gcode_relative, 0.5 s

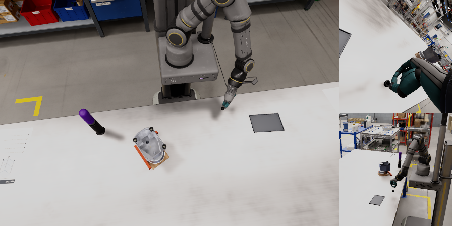R 315 211 47, 0 1 -100, 78 -62 0, 0, tips 15 35 89, 16 46 91, 6 37 56. Base. Camera 757 -80 870, -46 0 -89, 9 100 -4

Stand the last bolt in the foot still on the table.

G91 G1 X-3.1 Y-7.6 Z-13.2 A-0.3 B0.1 C-0.6 S0.0
